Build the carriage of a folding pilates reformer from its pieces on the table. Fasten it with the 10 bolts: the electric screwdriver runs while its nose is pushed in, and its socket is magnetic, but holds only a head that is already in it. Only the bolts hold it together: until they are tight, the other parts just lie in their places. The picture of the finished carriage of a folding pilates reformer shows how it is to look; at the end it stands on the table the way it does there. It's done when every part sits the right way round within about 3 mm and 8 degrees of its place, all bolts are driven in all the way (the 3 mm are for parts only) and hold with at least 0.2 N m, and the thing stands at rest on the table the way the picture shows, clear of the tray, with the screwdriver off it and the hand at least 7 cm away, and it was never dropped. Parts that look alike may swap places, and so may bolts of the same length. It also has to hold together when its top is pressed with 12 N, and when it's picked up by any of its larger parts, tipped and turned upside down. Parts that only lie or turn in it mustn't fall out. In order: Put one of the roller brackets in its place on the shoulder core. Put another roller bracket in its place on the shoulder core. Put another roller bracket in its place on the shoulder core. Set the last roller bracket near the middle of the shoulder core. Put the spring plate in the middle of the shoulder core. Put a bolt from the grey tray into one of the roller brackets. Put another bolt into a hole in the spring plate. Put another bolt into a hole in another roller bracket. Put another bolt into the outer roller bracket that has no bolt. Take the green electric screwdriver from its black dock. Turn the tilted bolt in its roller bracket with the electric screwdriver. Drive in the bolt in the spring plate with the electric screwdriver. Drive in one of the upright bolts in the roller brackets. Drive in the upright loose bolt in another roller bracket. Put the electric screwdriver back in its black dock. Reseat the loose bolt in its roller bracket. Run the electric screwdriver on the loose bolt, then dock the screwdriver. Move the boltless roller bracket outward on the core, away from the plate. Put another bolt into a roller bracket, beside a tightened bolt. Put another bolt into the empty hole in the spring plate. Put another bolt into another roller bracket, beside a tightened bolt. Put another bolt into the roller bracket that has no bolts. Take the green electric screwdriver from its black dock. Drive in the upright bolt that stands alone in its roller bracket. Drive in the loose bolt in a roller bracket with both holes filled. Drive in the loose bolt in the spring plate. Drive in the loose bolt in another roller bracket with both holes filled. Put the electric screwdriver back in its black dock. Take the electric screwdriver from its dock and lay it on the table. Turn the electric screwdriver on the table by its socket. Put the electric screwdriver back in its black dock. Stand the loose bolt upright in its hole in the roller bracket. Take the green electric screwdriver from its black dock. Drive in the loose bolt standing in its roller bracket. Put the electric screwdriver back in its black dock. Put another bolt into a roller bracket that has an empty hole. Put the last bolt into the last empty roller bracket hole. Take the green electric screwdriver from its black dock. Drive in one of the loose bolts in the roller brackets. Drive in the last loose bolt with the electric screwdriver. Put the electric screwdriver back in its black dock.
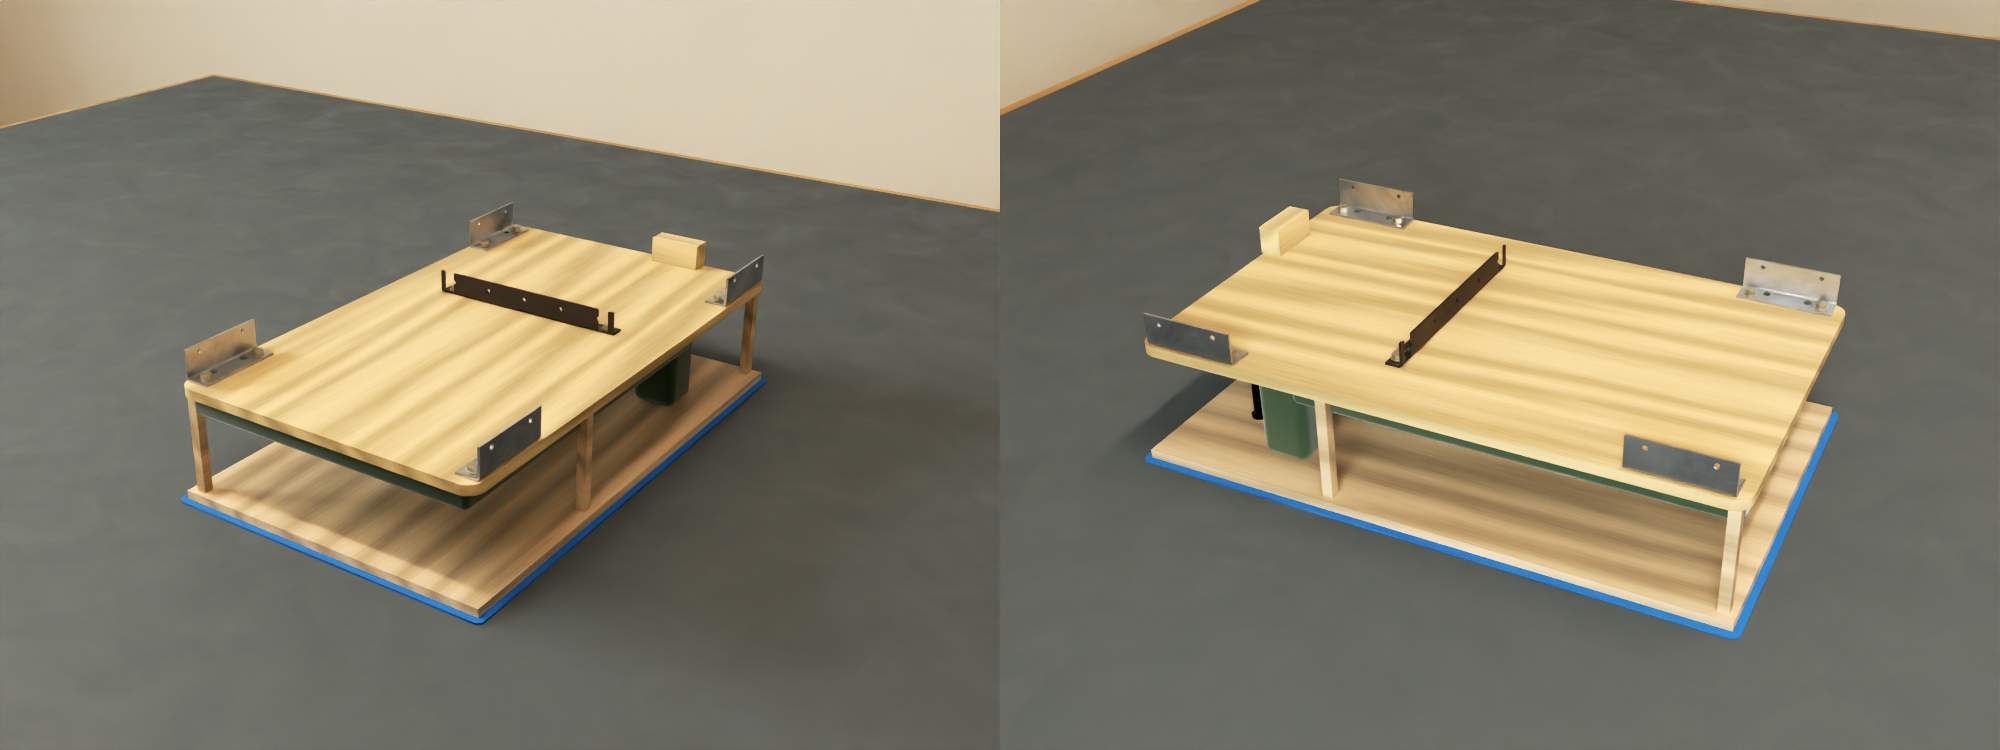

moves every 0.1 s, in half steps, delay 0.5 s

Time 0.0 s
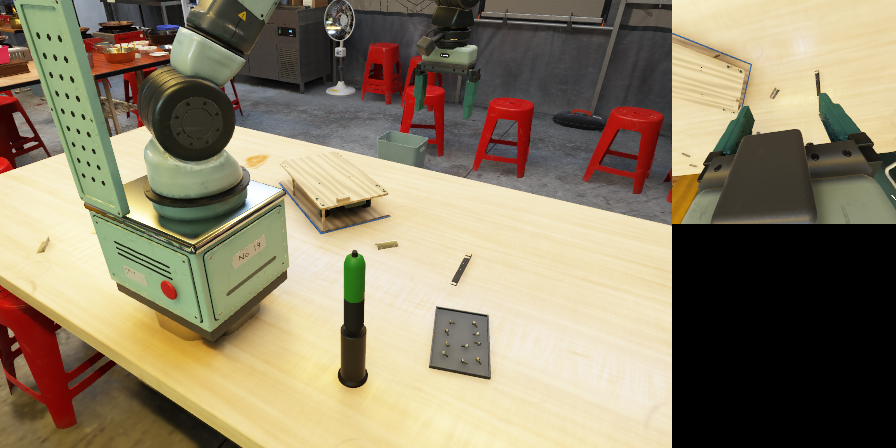C531 R556571475500600500584500445094e493476437

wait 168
R499504498500502500500
R495512497500504500500
R486526493500508500460
R481542490500514500460
R476558484500520500460
R473570481500524500469
R467578481500528500500
R464584481500532500500
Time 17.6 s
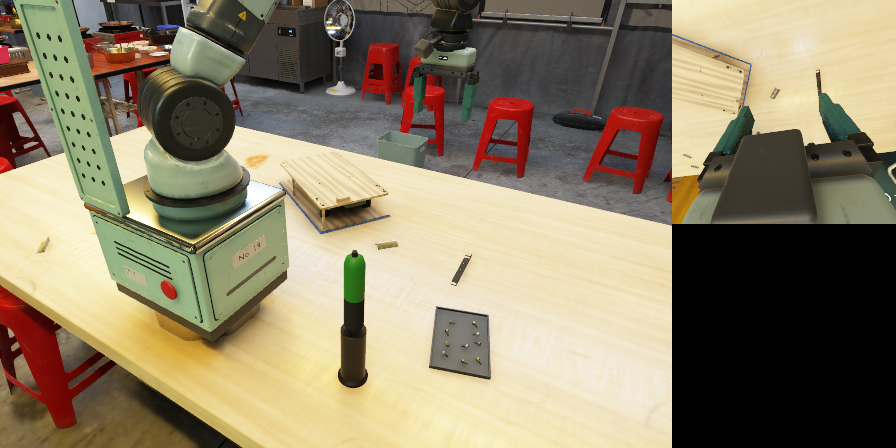C531 R554574475500600500582500443090e493476437

R462588480500532500500
R458592479500532500500
R456592477500532500500
R456594477500532500500
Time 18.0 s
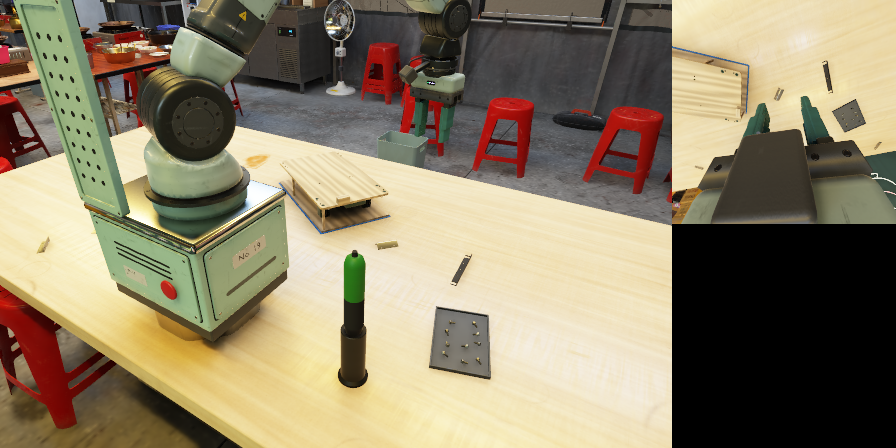C531 R549587471500600500571500430044e494478439

R460588482500530500500
R462586480500530500500
R467578481500526497500
R473572487502522499500
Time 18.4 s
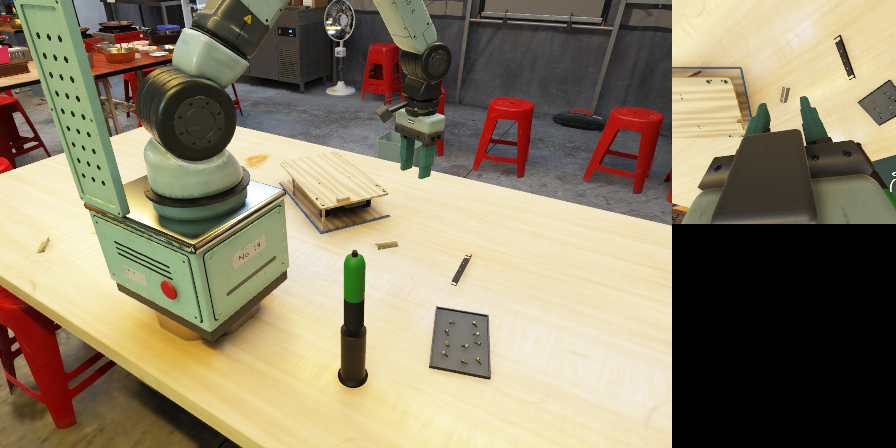C531 R540607466500600500553500415044e497482444

R479564492500516500500
R486550493500510500500
R492536497
R497522497500502500500
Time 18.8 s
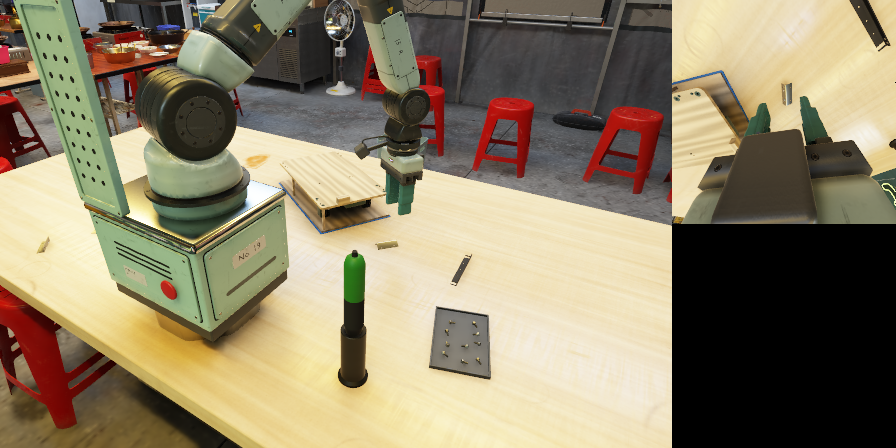C531 R532624462500600500534500406044e503491449

R500512500
R500504500
hold
hold
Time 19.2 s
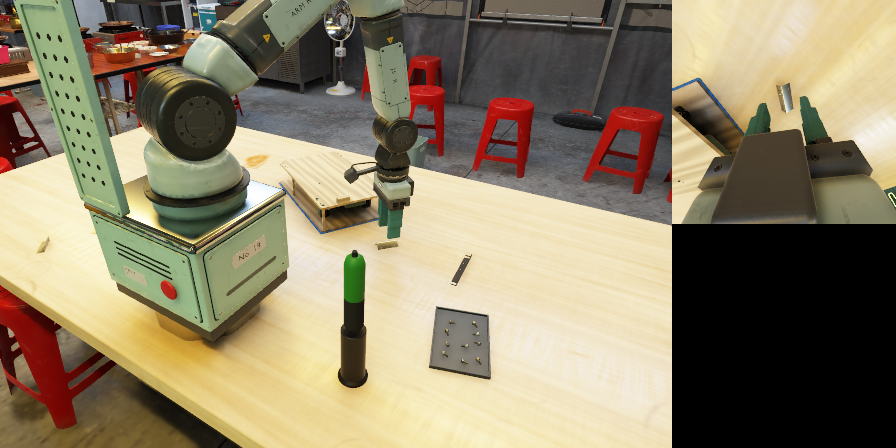C531 R529636461500600500526500403044e508499451

hold
hold
hold
hold
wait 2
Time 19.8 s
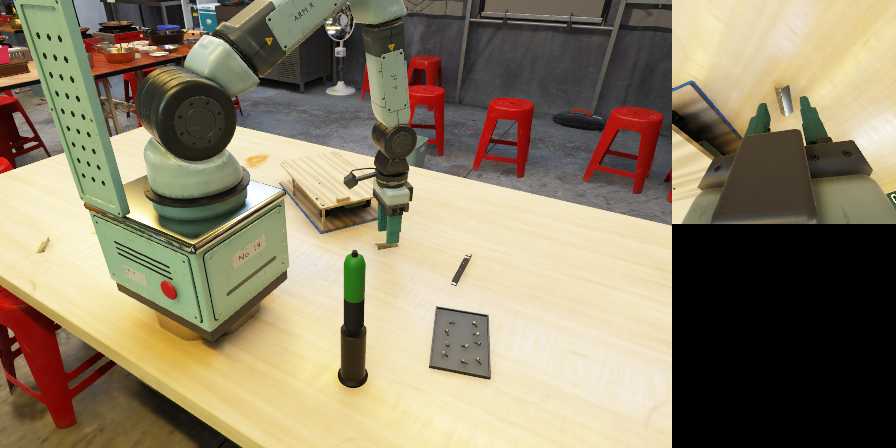C531 R529637461500600500526500403044e509500452

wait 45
R500500500500500500520
R500500500503504500500
R502498499504508502500
R502498499508516503500
R503498497512524505500
R500500497517530507500
R502500499518532508500
R500500500518534508500
R500498500516532510500
R500500500518532511500
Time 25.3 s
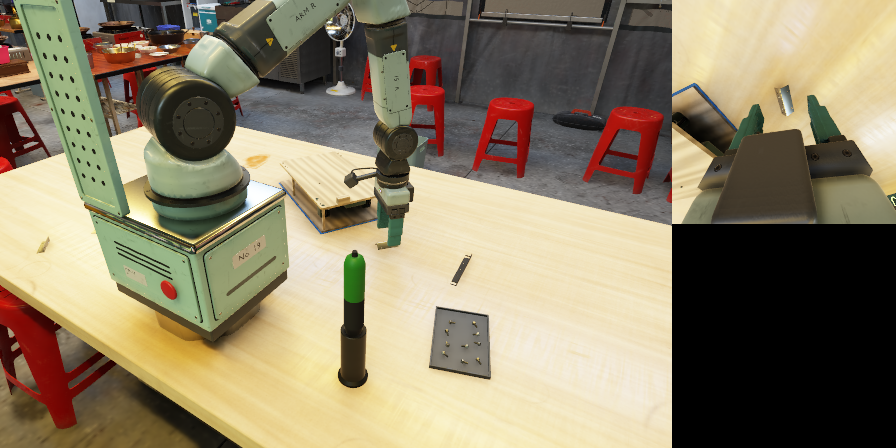C531 R529637461499600504517504402064e512499446

R500500500516532512500
R499500498517532514500
R497500500516532515500
R499500498516532515500
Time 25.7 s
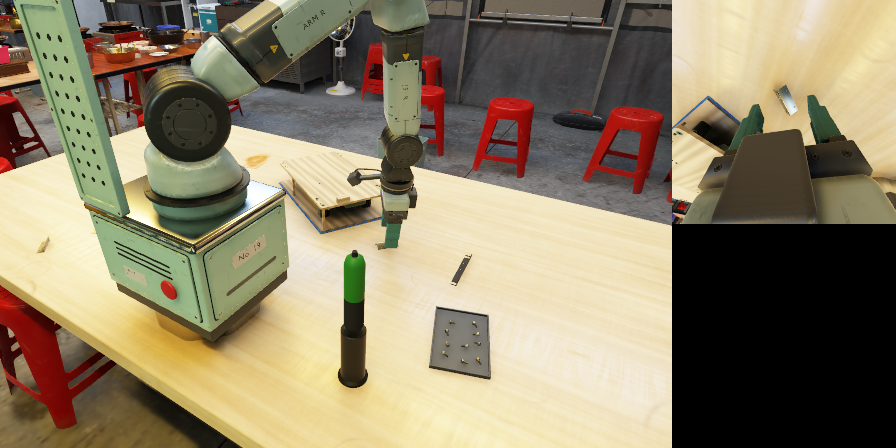C531 R529637460496598517493517402064e519500431

R500498500516530515500
R502498499516530518500
R502498499514530519500
R500498497514528519500
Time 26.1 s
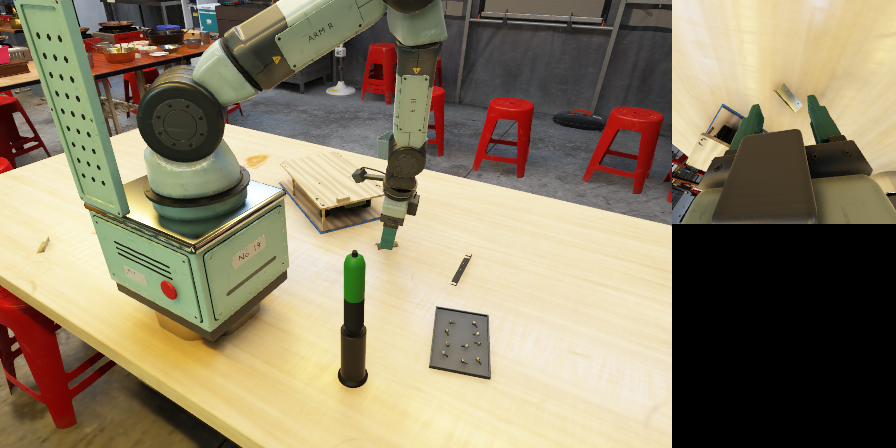C531 R529637460492595530470526408064e525504416

R499498498514528519500
R499498498516528521500
R499500498514528522500
R500500497513528524500
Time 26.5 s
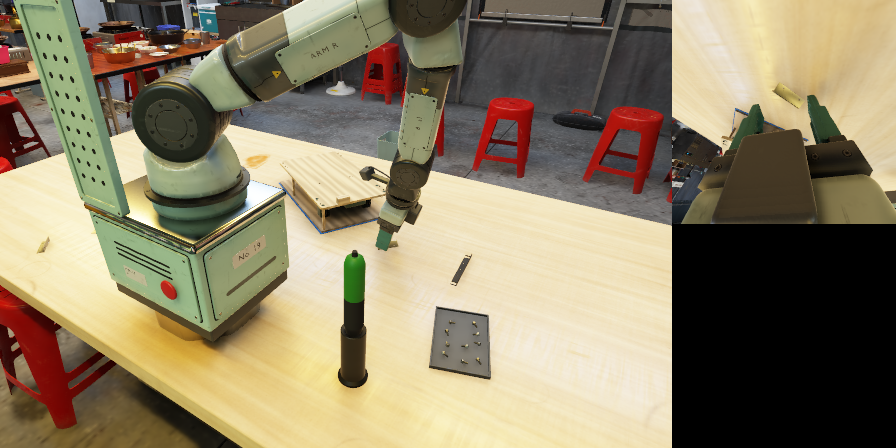C531 R529636460489590542447530421064e528510402

R500498497513526524500
R502498499514524525500
R500500500514524525500
R500500500512524526500
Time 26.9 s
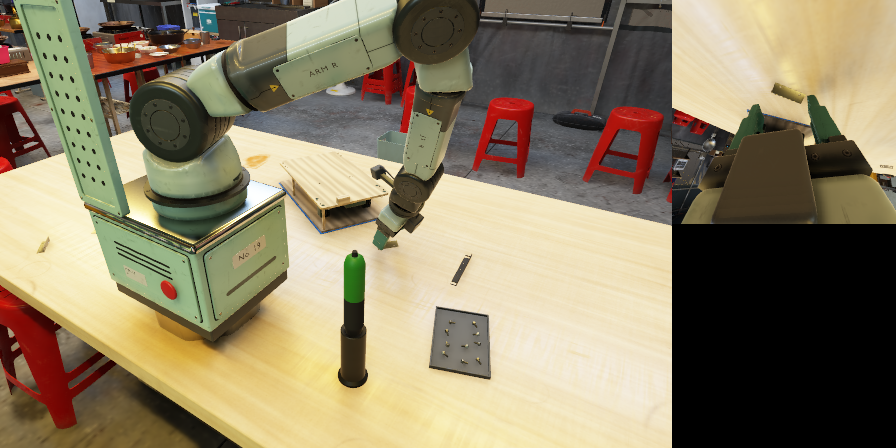C531 R529636460485583553428528437064e529516390

R499498498512524526500
R498500501511522525500
R500504503508518522500
R500512506506512516500
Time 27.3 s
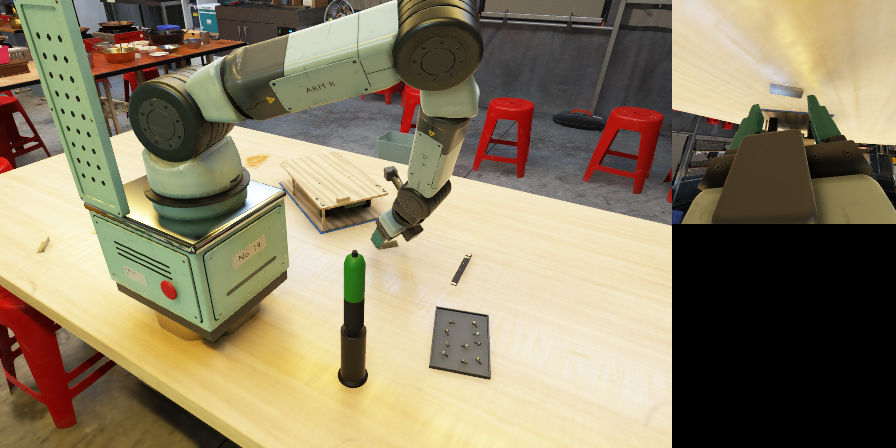C531 R529636460482575564413518454064e529521382

R498516507505506509500
R497516508
R497516508
R498514507
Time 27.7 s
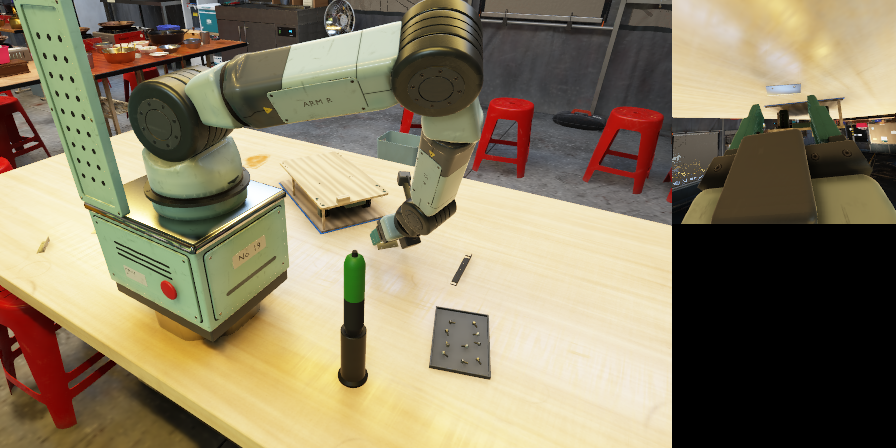C531 R529636460481566572405505470064e529527378

R500510506
hold
hold
R500500500500500500460
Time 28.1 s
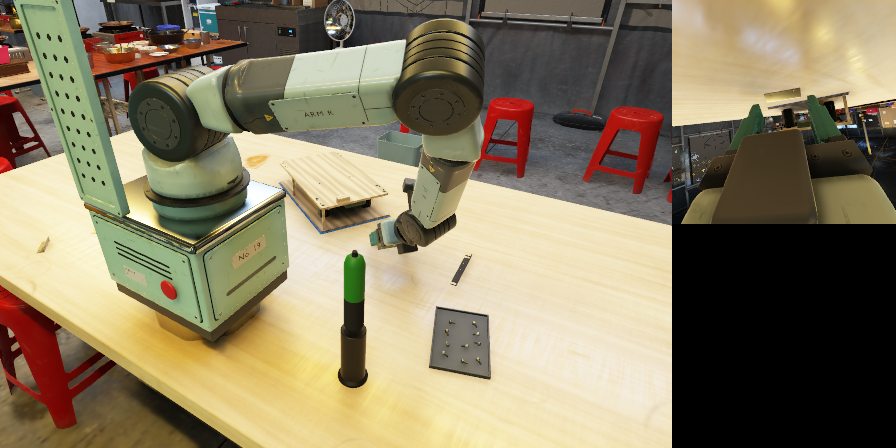C531 R529639461480563575403500474064e530532377

R500500500500500500460
R500500500500500500460
R500500500500500500460
R500500500500500500490
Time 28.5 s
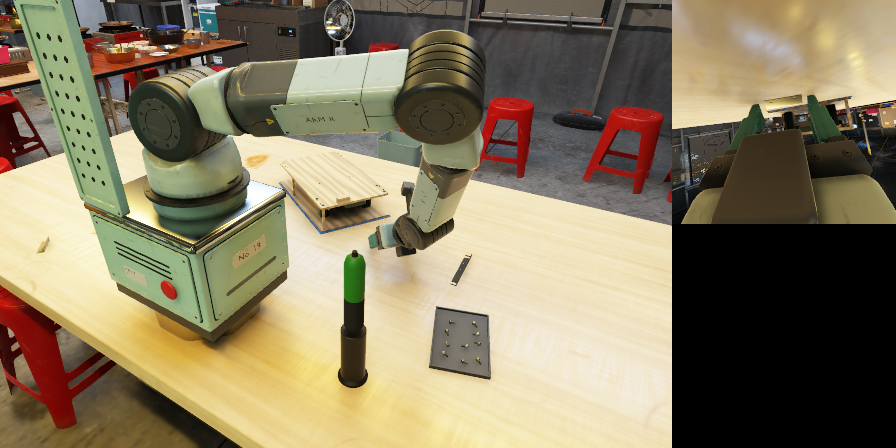C531 R528641462480563575403500474064e531533378

R500500500500500500490
R500500500500500500490
hold
hold
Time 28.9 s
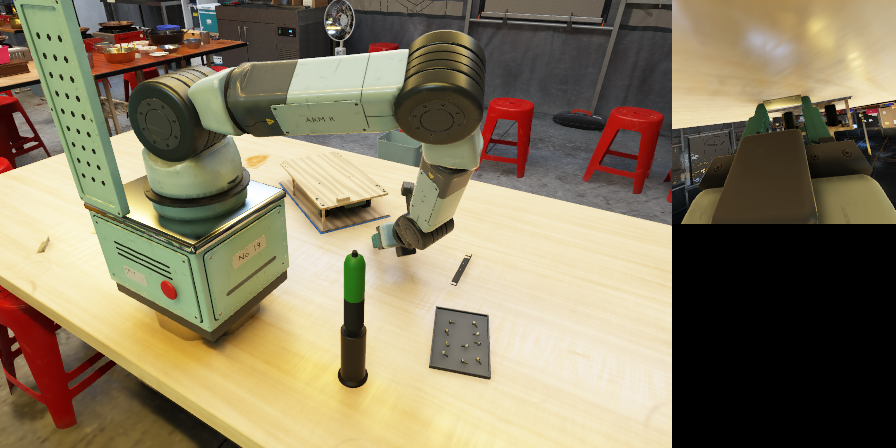C531 R528641462480563575403500474048e531533378

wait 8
R500500500496502498500
R501500502490508498500
R500498503483514499500
R500496503476518497500
R498496501473522497500
R498496501470524497500
R500496503470524497500
R500494503470524499500
R500496503472524501500
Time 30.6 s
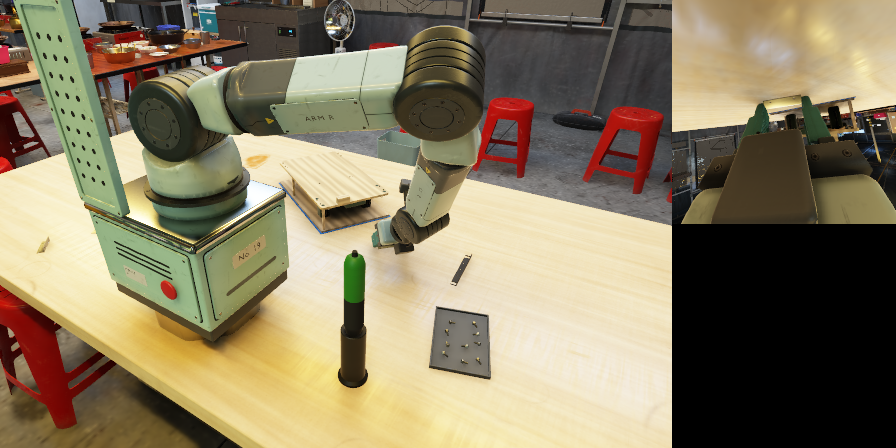C531 R528640463486570570402499481048e530530377

R500498503470524502500
R500498503470524502500
R500498503470524502500
R500500503470524505500
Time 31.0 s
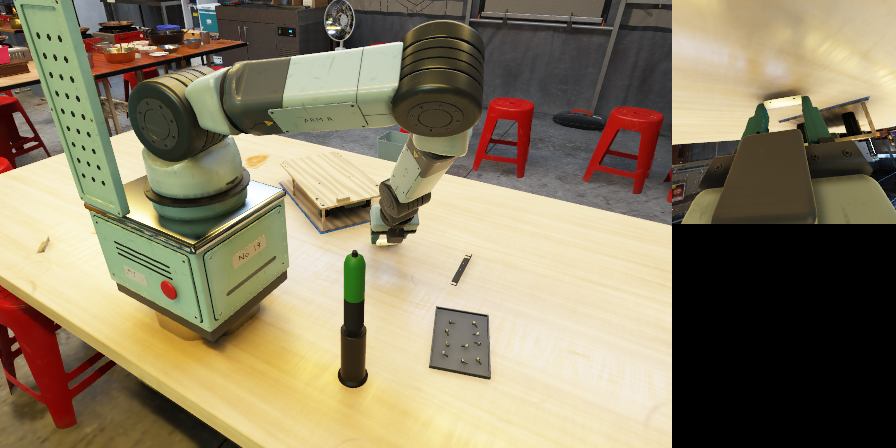C531 R528640463498583555400499498048e529531375

R503500503470524508500e509476572
R505500503471524509500
R504502505471524509500
R504502505472524511500
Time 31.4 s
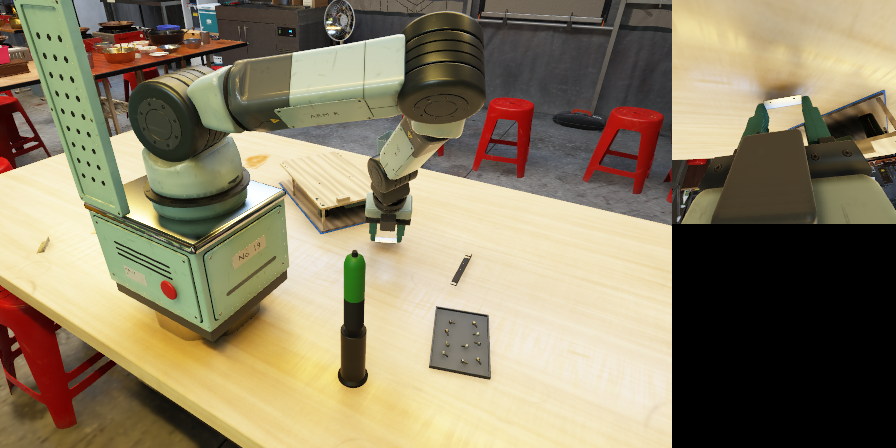C531 R528639463505593536401499516048e531527385

R504502502472524511500
R503502500474524512500
R501504502475522514500
R501504502475524517500
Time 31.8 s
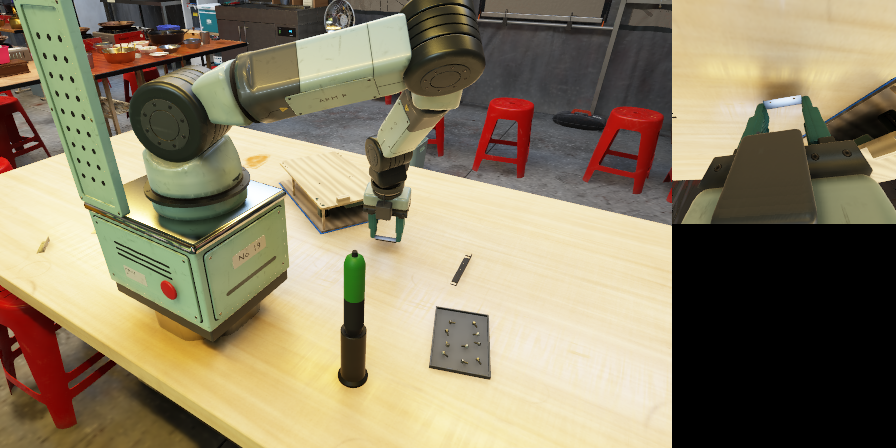C531 R529639464504599515406499533048e533523400

R501504502475524517500
R503504500475524517500
R504504502476524518500
R503504500477524520500
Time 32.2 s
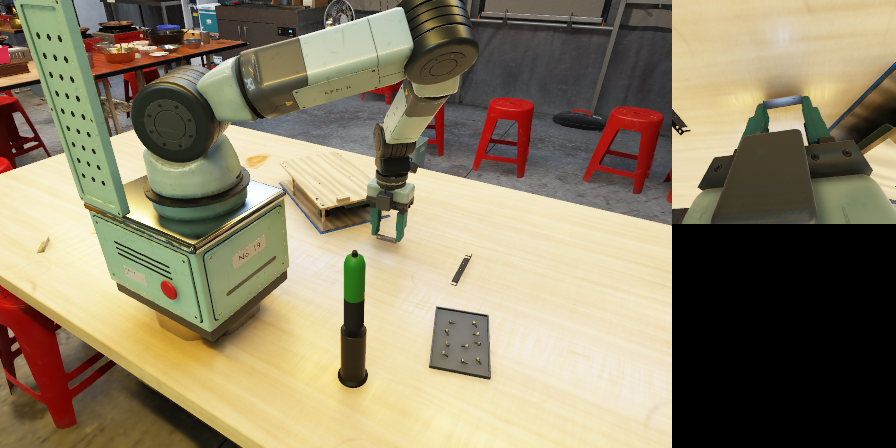C531 R529640464496600495413499549048e533524410

R503504500479524521500
R504504499479524521500
R502504499482522521500
R500502500483520520500
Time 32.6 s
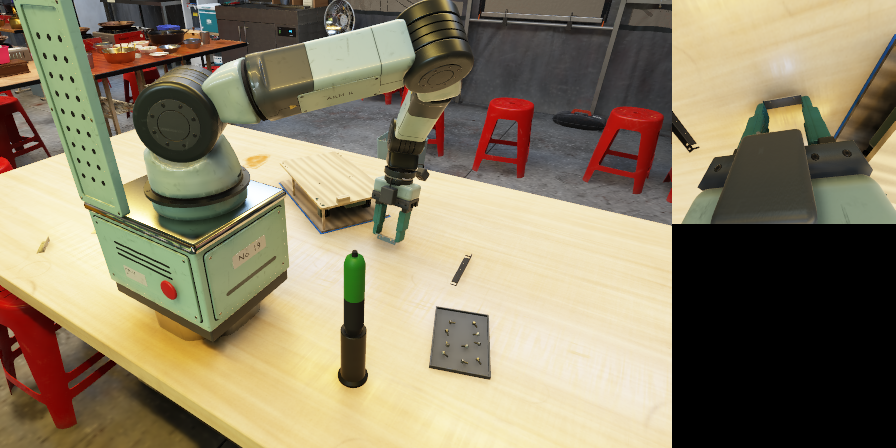C531 R530640465482596479423500564048e535531417

R500502500486516515516
R501502502492508509500
hold
R500500500500500500500
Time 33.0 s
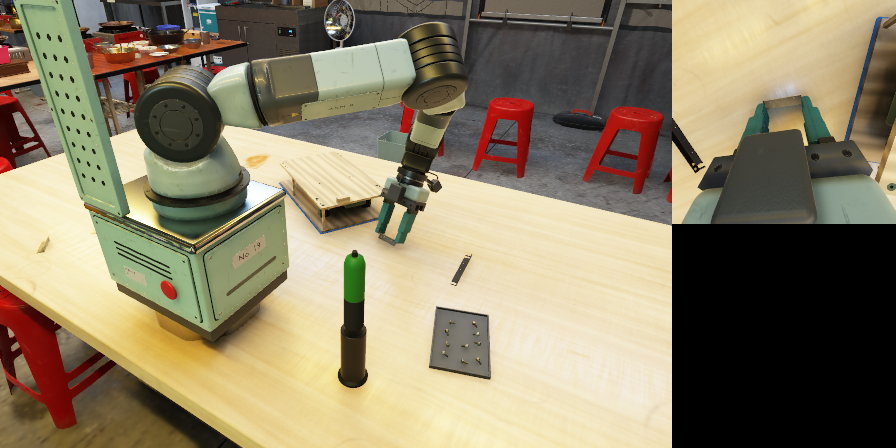C531 R530641465464588470435499576048e535539422

hold
R500496500
R501490502
R503482500499502498500e501492492
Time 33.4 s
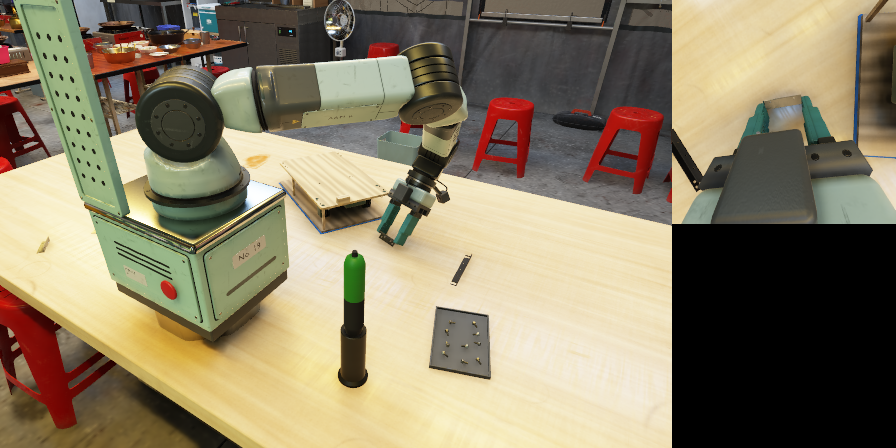C531 R531642465452581467443500582060e535544424

R503476500499504496488
R502476499498510494500
R500484500495516488500
R500494500494522484500
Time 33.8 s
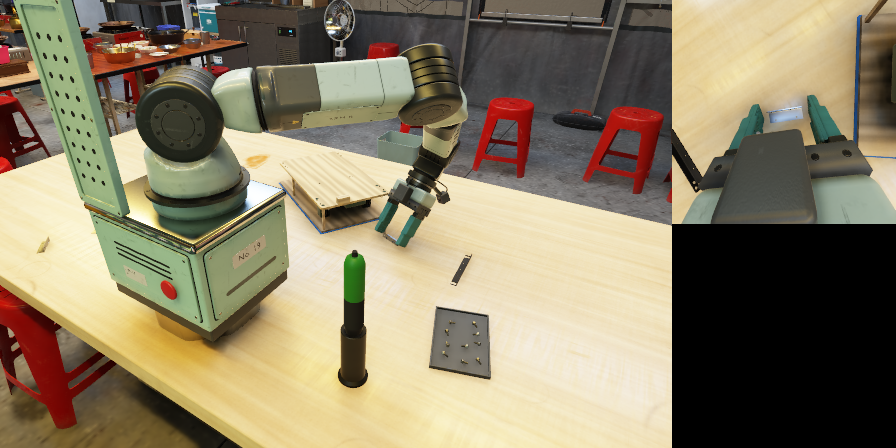C531 R530641465453582467442500582064e535543424

R498498501493528480500
R501500502494530478500
R501502502494530478500
R500502503494532478500
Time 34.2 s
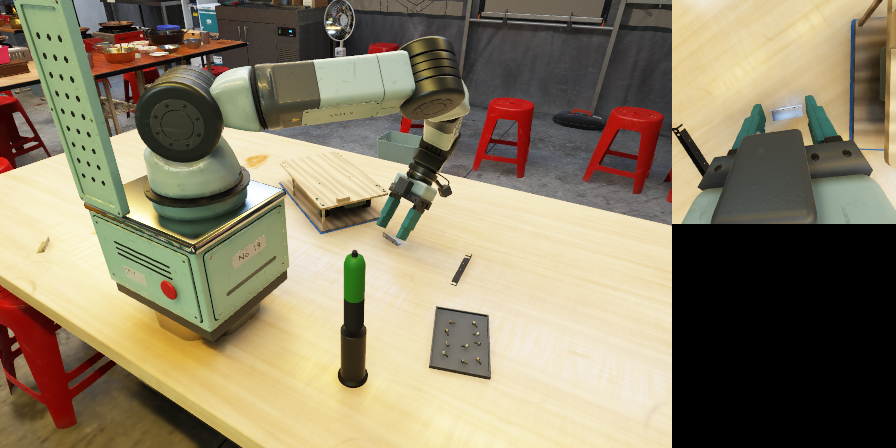C531 R531637465454583468447503585052e535539422

R500502503496532480500
R501500502496532480500
R500500500497532481500
R500500500497534481500
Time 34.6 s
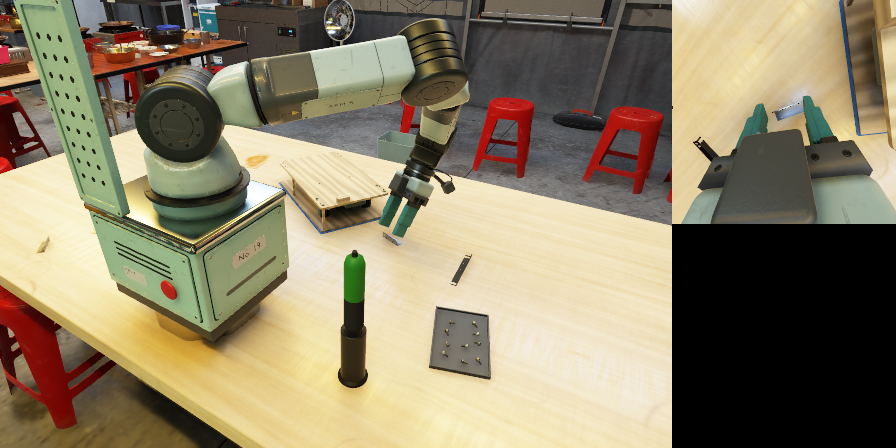C531 R531636465461588473466513593052e534533421

R501500502498532483500
R498502501498532483500
R498500501498534483500
R498500501500534484500
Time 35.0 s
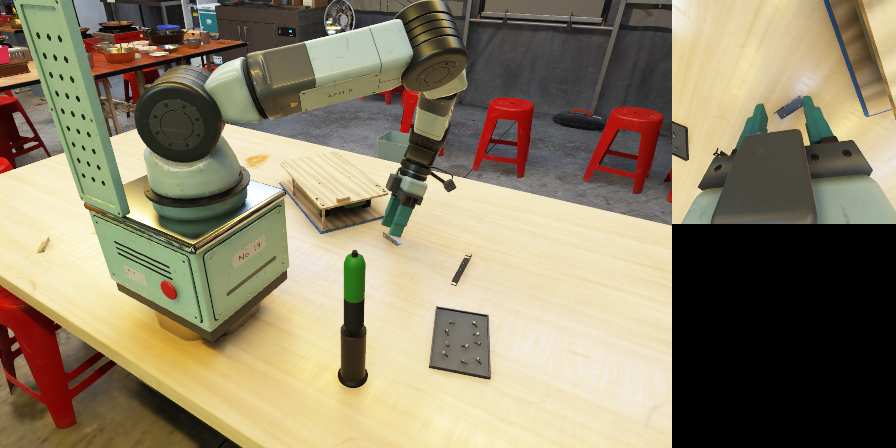C531 R531637466468592478491520597052e533526421

R501500502501534483500e491476502
R500500500501534483500
R498500501502534485500
R498500501504534486500
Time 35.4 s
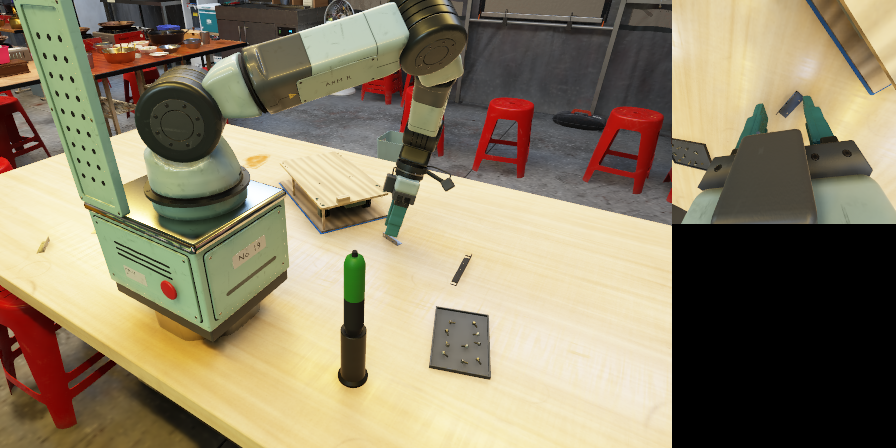C531 R531637466476596483517521596052e531520422

R498502501504534486500
R501500502504534486500
R501500502504536486500
R503500500505534488500
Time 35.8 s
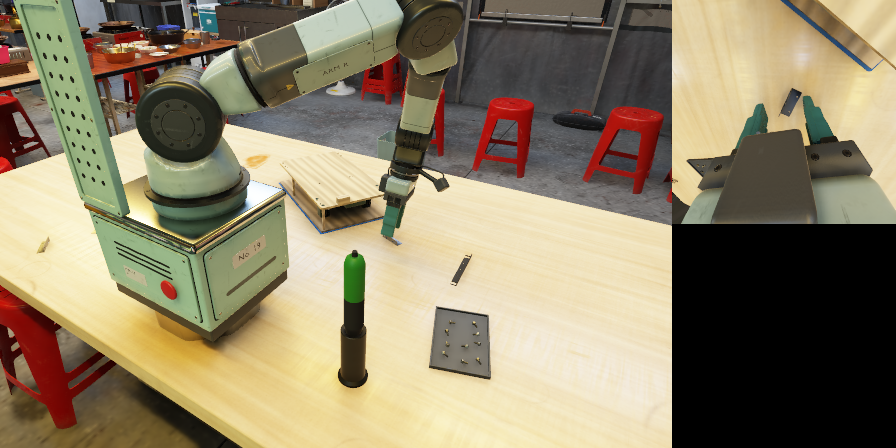C531 R531637466484598489543517589052e529515423

R501502502506532489500
R500502500505528490500
R500500500502520493500
R500500500502510496500
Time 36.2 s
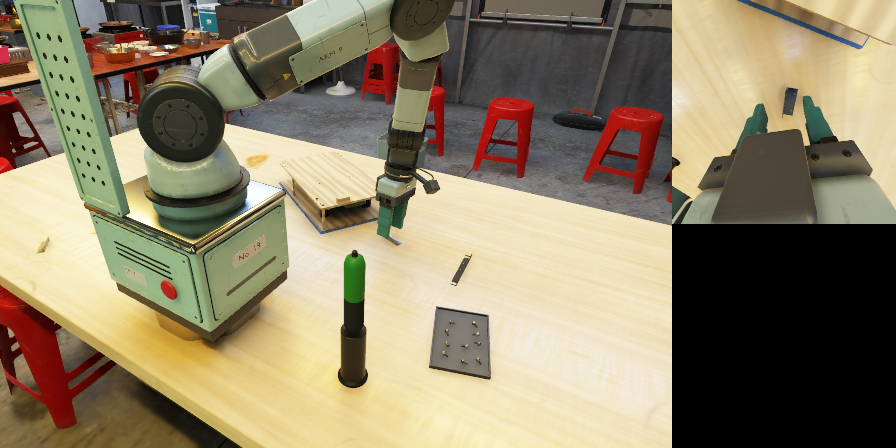C531 R531637466492600495565509575052e525509427

R500500500502504499500
hold
hold
hold
